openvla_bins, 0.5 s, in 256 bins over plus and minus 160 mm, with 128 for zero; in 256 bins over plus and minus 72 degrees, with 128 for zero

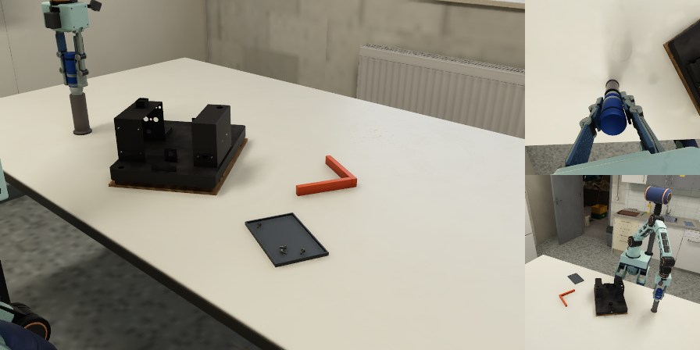R -471 -245 1406, 0 91 42, 86 21 -46, 36. Base. Camera 514, 0 -91 -42

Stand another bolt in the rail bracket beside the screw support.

128 129 128 128 127 128 107 128 128 128
